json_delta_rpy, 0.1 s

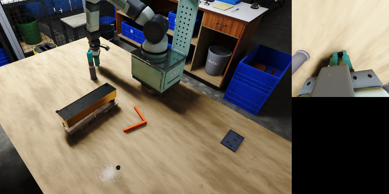R 141 -434 28, 0 0 -100, -68 -73 0, 18. Camera 754 585 790, -55 -48 -68, -69 72 4

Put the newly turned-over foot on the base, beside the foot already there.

{"arm": {"position": {"x": 15.9, "y": -7.0, "z": 7.0}, "rotation": {"roll": 0.1, "pitch": -0.1, "yaw": 2.6}, "grip": 0.15}}
